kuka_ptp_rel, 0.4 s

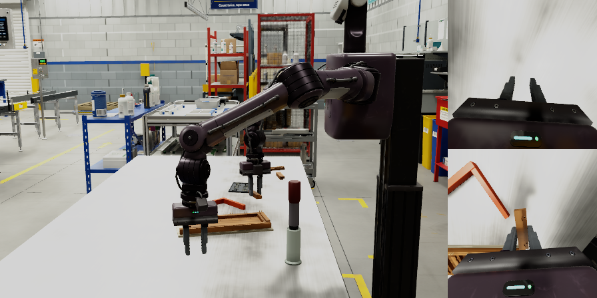R joints 73 42 -99 110 -73 -17 46, 381 -133 830, -1 4 -100, -94 -35 0, 21. L joints 98 54 -131 66 -59 18 -150, 520 483 855, 0 0 -100, 97 26 0, 31. Torso joints 757. Base. Camera 344 1623 1336, 9 -98 -19, -100 -9 -1

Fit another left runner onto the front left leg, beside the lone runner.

R: PTP_REL {A1 4.31, A2 -16.92, A3 -3.55, A4 -6.87, A5 1.45, A6 3.79, A7 13.33}
R: GRIP(0.1)
L: PTP_REL {A1 0.41, A2 0.20, A3 0.00, A4 0.37, A5 -0.31, A6 -0.14, A7 0.01}
SET_torso({t1 -2.0})
